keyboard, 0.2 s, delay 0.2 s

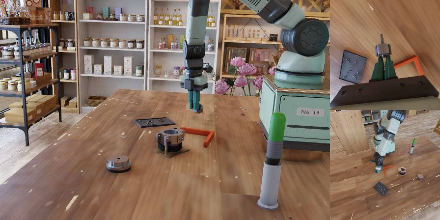R 126 337 1345, 7 99 9, 81 0 -59, 8. Camera 430, 1 26 97, 100 -3 0

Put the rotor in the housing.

> a1 r20 s39 k11 q3 j6 x8
